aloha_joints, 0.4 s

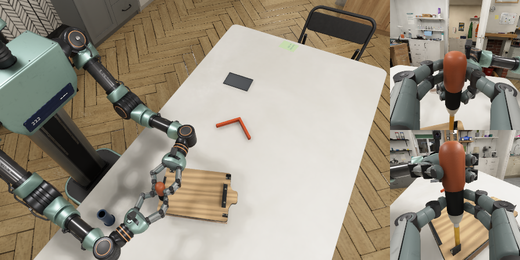R joints 36 5 58 91 -82 4, 646 -52 205, 19 98 -5, 98 -19 1, 22, tips 0 -20 145, 12 19 146, -12 20 146. L joints 38 -5 59 87 -78 7, 646 -38 251, 15 -99 5, -99 -15 0, 26, tips 0 21 145, 12 -22 146, -12 -22 146. Torso joints 671. Base. Camera 949 -234 1088, -32 46 -83, 86 51 -5
[0.671, -0.089, 1.034, 1.527, -1.369, 0.128, 0.21, 0.000, 0.021, 0.145, 0.012, -0.022, 0.146, -0.012, -0.022, 0.146, 0.635, 0.086, 1.020, 1.580, -1.431, 0.075, 0.18, 0.000, -0.020, 0.145, 0.012, 0.019, 0.146, -0.012, 0.020, 0.146, 0.671, 0.000, 0.000, 0.000]

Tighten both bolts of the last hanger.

[0.672, -0.089, 1.032, 1.528, -1.371, 0.127, 0.09, 0.000, -0.009, 0.129, 0.012, 0.003, 0.136, -0.012, 0.004, 0.135, 0.634, 0.087, 1.021, 1.582, -1.430, 0.075, 0.06, 0.000, 0.011, 0.130, 0.012, -0.009, 0.133, -0.012, -0.007, 0.134, 0.671, 0.000, 0.000, 0.000]
